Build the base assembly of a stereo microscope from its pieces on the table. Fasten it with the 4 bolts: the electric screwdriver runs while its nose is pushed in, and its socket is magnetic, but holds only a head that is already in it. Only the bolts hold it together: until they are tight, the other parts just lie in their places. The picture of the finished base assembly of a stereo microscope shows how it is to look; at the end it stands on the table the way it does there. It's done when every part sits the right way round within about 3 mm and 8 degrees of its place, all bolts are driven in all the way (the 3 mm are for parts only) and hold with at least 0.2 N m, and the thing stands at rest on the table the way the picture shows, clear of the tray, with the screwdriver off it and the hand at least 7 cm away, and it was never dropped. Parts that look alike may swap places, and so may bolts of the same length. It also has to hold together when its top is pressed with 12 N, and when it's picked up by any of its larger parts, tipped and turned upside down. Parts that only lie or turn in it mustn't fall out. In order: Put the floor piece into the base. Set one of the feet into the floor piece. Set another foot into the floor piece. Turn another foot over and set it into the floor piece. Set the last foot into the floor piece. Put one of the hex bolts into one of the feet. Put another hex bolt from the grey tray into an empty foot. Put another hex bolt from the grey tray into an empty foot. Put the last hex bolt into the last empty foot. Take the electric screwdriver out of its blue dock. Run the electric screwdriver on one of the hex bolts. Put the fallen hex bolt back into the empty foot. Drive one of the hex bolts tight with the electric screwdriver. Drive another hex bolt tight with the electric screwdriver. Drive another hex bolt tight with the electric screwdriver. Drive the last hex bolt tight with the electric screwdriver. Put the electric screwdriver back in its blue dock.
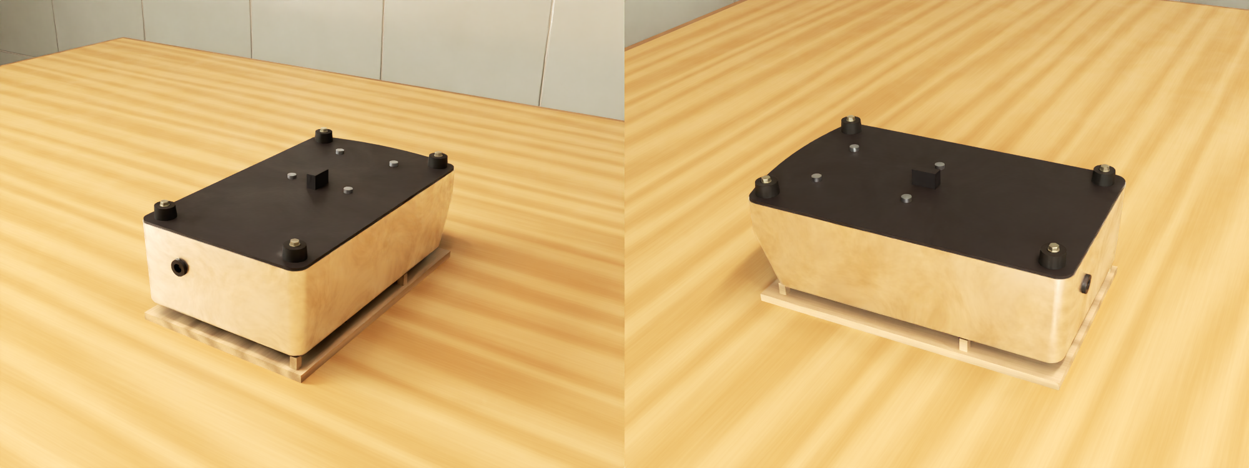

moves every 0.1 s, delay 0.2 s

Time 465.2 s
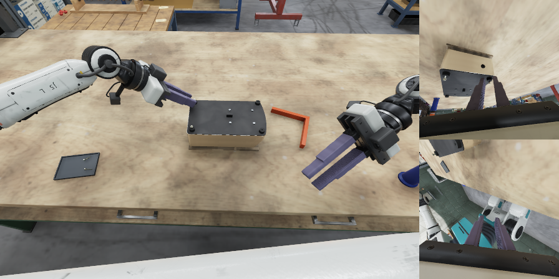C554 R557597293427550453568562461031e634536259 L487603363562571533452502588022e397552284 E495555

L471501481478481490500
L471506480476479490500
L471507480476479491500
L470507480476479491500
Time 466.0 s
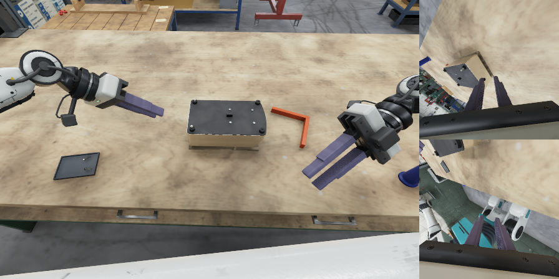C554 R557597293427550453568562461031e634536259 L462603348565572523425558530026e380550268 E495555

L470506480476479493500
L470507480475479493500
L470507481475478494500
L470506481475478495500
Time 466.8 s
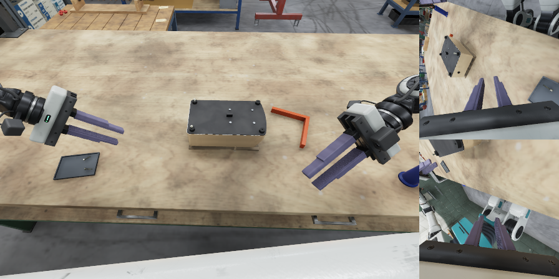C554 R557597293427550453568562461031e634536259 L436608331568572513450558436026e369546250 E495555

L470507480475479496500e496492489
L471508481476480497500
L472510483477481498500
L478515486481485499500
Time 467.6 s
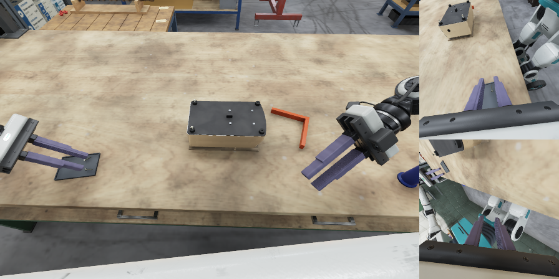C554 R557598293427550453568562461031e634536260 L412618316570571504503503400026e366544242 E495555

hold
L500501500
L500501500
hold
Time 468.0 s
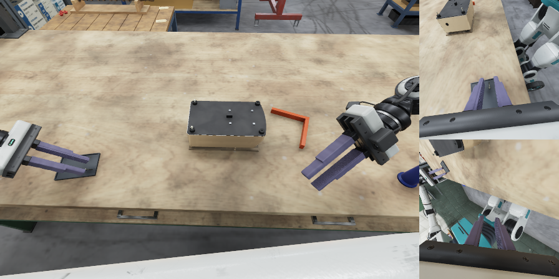C554 R557598293427550453568562461031e634536260 L412622315570571503504501400026e367545242 E495555

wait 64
L500500500500500500486
L499501500
L498502501
L498503501499499500500
L497503501
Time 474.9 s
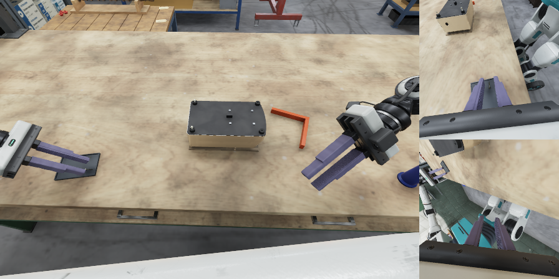C554 R557598293427550453568562461031e634536260 L411622315570572503504501400026e367545242 E495555

L497502501500499500500
L498502501
L498503500
L499503500
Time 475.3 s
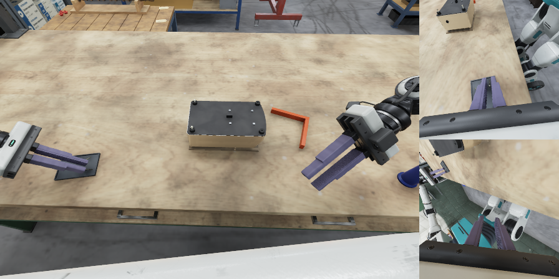C554 R557598293427550453568562461031e634536260 L410623316570571504505500400012e367545243 E495555

L499503500
L500503500
L500503500
L500502500
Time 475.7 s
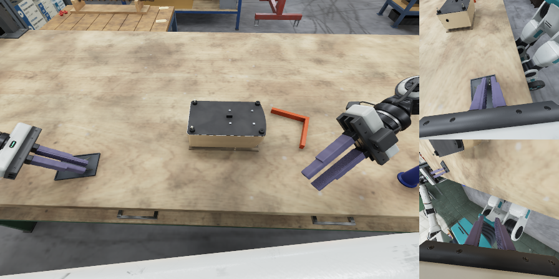C554 R557598293427550453568562461031e634536260 L410624316570571504505500400012e367546243 E495555

L500502500
L500502500
L500502500
L500502500
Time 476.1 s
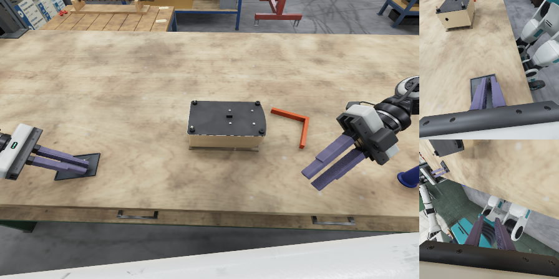C554 R557598293427550453568562461031e634536260 L410625316570571504505501400012e367546244 E495555

L500502500
L500503500
L500500500
hold
hold
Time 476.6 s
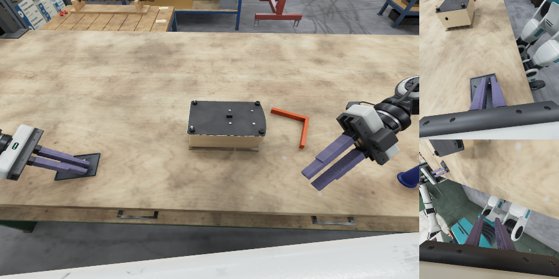C554 R557598293427550453568562461031e634536260 L410626316570571504505500400012e367547244 E495555

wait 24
L501500500
L501500499500500500488
L501500499
hold
hold
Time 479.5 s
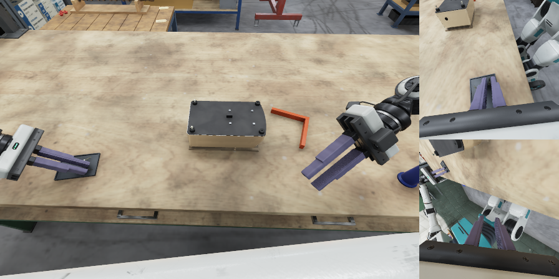C554 R557598293427550453568562461031e634536260 L410626316570572504505500400012e367547244 E495555

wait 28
L500499500
L500491500
L502481500501500500500
L507476501504503500500
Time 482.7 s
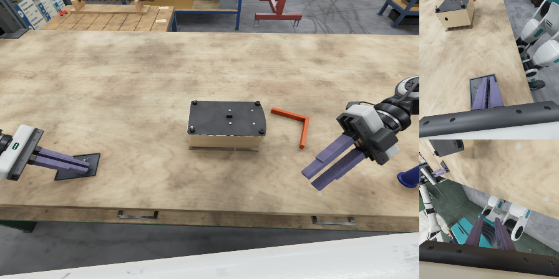C554 R557598293427550453568562461031e634536260 L410625315570571504505500400006e367546244 E495555

L515476503507507501500
L527481504513512502500
L539485505519517502500
L545488506522520503500
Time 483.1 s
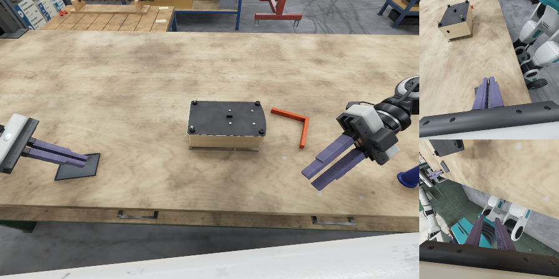C554 R557598293427550453568562461031e634536260 L415616316569572505498509400006e366543241 E495555

L548490508523521504500
L549491508524521504500
L549491507524521504500
L548491506523522505500
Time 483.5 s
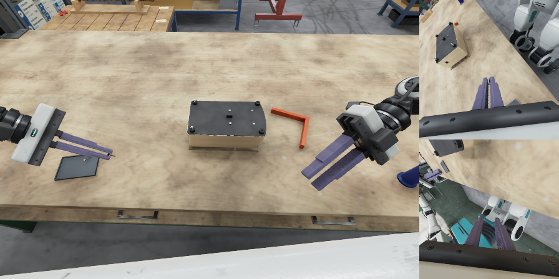C554 R557598293427550453568562461031e634536260 L435610319567574509467540414006e366543242 E495555

L548491506523522505500
L548491507523522506500e510502525
L549491507523522506500
L549491507523522506500
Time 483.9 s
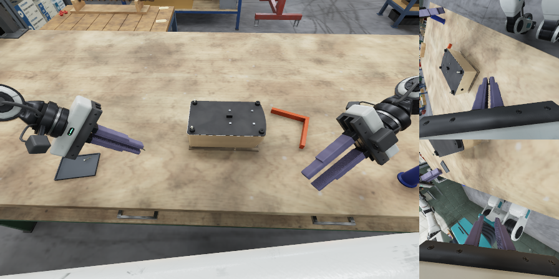C554 R557598293427550453568562461031e634536260 L457606321565575513440561449006e369546250 E495555

L548492507522521507500
L548491507522521507500
L548491506522522507500
L548491507522522508500e528497536
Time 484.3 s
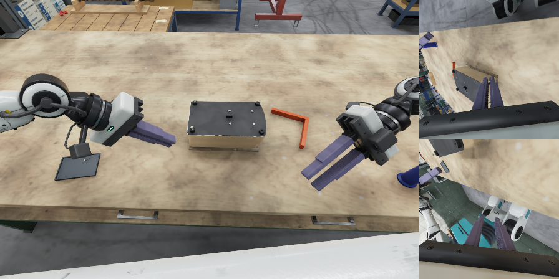C554 R557598293427550453568562461031e634536260 L479603324562576518423564495006e376548264 E495555

L548492507522522509500
L548491507521522509500
L548491507521522509500
L548492507521523509500
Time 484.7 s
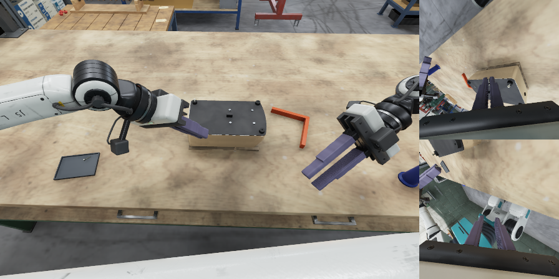C554 R557597293427550453568562461031e634536259 L501598327559577523422548541006e389546279 E495555

L547493507521522509500e542488526
L544494506519520509500
L539497505516518508500
L530505504512514506500
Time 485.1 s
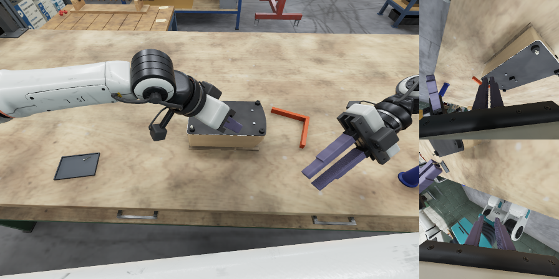C554 R557597293427550453568562461031e634536259 L522595329557578527438518576006e408543292 E495555

L520511503509509504500
L510512502505505502500
L503510501
L500506500
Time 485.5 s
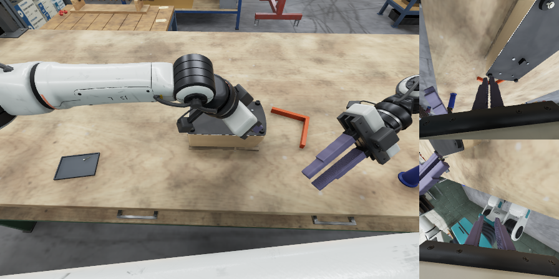C554 R557597293427550453568562461031e634536259 L534598330555578530453500588006e422541298 E495555

L499503499
hold
L500501500
hold
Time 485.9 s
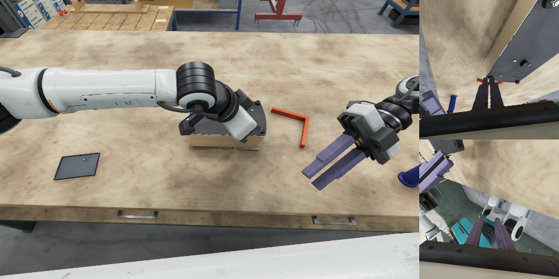C554 R557597293427550453568562461031e634536259 L534600331556578530453499588006e422542298 E495555

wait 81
L503500502
L508499506
L510499507
L509500506
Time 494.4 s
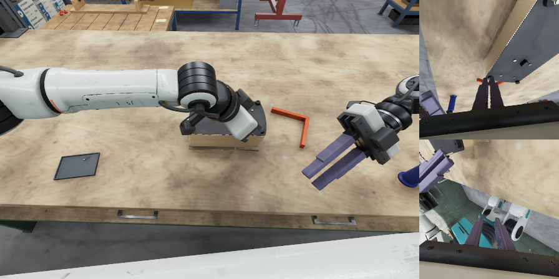C554 R557597293427550453568562461031e634536259 L535600331556578530453499588006e423542298 E495555

L506502504
L502503503
L500503501
L500502500
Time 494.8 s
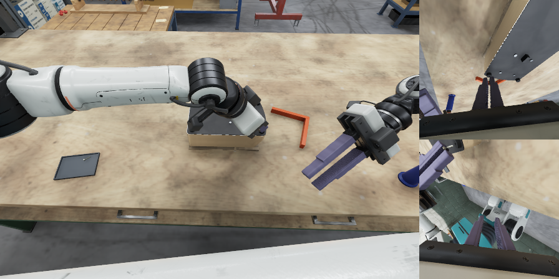C554 R557597293427550453568562461031e634536259 L538600334555578530453499588006e427543299 E495555

hold
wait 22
L500501501
hold
L500501500
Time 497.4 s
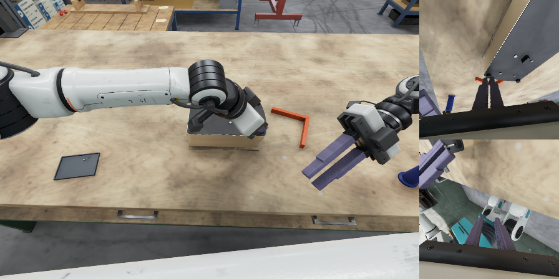C554 R557597293427550453568562461031e634536259 L538601334556578530453499588006e427543299 E495555

L500501500
L499502500
hold
L500501500
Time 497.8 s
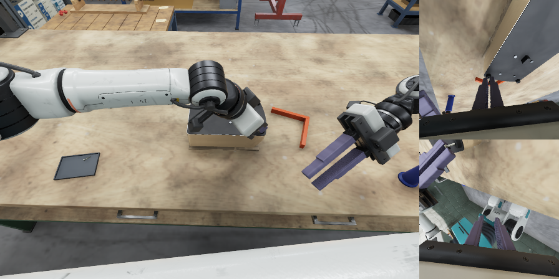C554 R557597293427550453568562461031e634536259 L538602334556578530453499588006e427543299 E495555

hold
L500502500
L500502500
L500503500
L500504500500500500500
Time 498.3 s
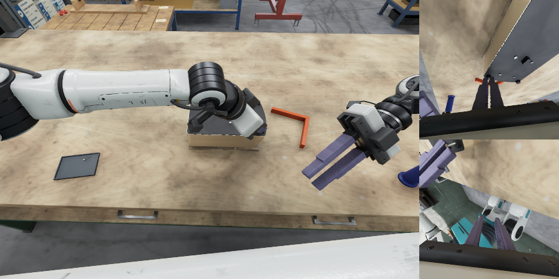C554 R557597293427550453568562461031e634536259 L538602334556577530453499588006e427544299 E495555

L500500500
hold
hold
hold
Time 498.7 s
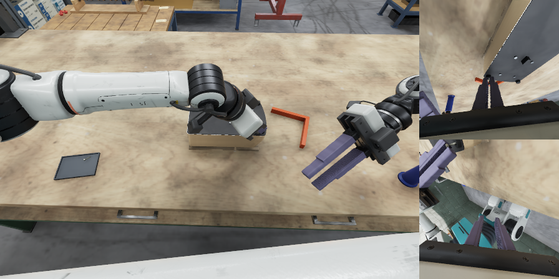C554 R557597293427550453568562461031e634536260 L538602334556577530453499588006e427544299 E495555

hold
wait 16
L499501500
hold
L500502500500499500500
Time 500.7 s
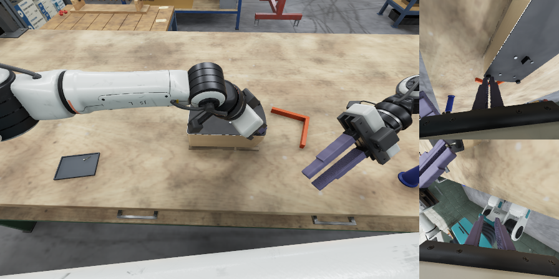C554 R557597293427550453568562461031e634536259 L538602334556577530453499588006e427544299 E495555

hold
L500503500
hold
L500504500
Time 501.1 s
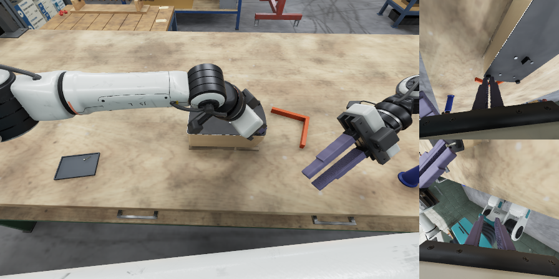C554 R557597293427550453568562461031e634536260 L538602334556577531453499588006e427544299 E495555

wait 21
L500503500
L500501500
L500500500
L500499500
L500498500
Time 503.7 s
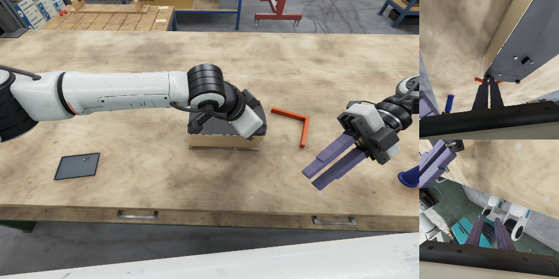C554 R557597293427550453568562461031e634536260 L538602334556577531453499588006e427544298 E495555

L501498500
L501500499
hold
L500502499
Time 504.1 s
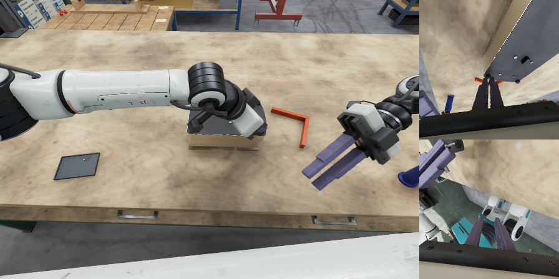C554 R557597293427550453568562461031e634536259 L538602334556577531453499588006e427544299 E495555

L500503500
hold
L500502500
hold
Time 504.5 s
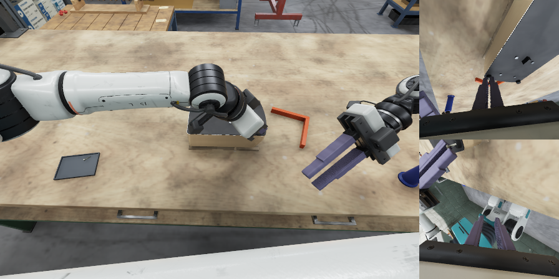C554 R557597293427550453568562461031e634536259 L538602334556577531452499588006e427544298 E495555

L500501500
L500501500
hold
hold
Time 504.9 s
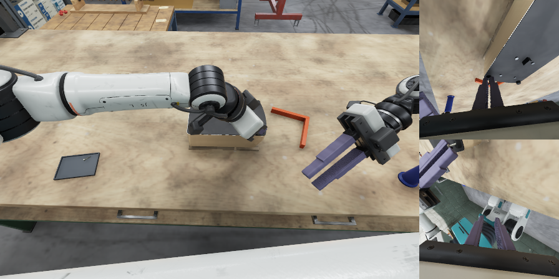C554 R557597293427550453568562461031e634536259 L538603334556577531452499588006e427545298 E495555

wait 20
L500501500
L500502500500501500500
L501503500
hold
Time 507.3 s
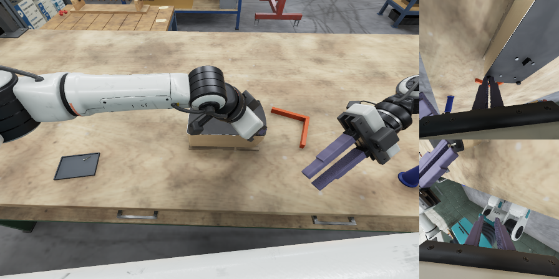C554 R557597293427550453568562461031e634536259 L538603334556577531453499588006e427545298 E495555

L501502500
hold
L500501500
L500501500
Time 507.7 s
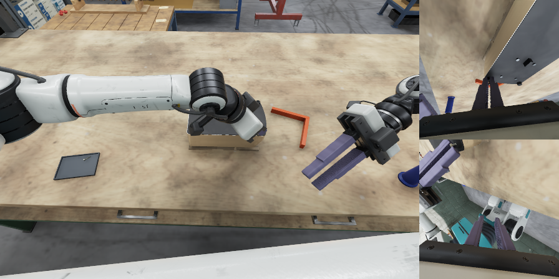C554 R557597293427550453568562461031e634536259 L538604334556577530453499588006e427545298 E495555

hold
L500501500
L500501500
hold
hold
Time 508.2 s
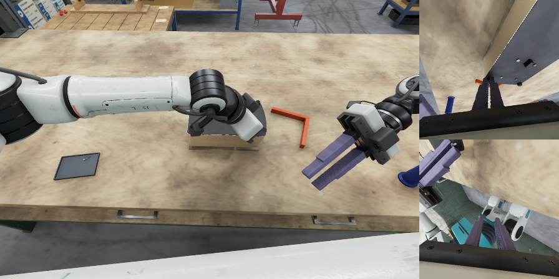C554 R557597293427550453568562461031e634536259 L538605334556577530453499588006e427546298 E495555

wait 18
L500501500500500500516
hold
hold
hold
hold
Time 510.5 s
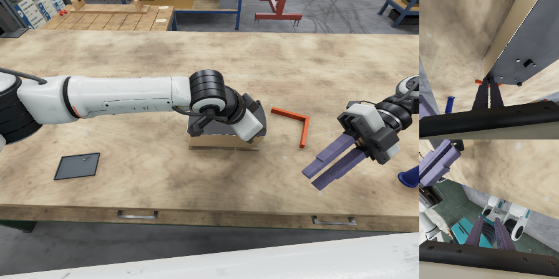C554 R557597293427550453568562461031e634536260 L538605334556577531453499588006e427546298 E495555

hold
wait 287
L499498499
L496491498
L491484497
